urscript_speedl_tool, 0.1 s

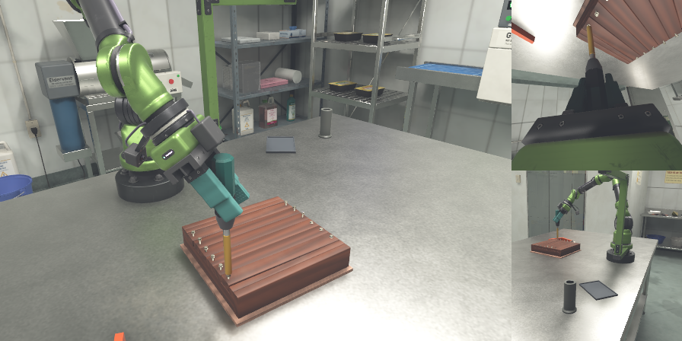R -35 246 440, 59 80 -12, 20 -1 98, 32. Camera 432, -1 41 91, 100 2 0

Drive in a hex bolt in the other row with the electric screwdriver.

speedl(in_tool([0.006, 0.000, 0.008, 0.00, 0.00, 0.00]), a=5)
rq_move(254)
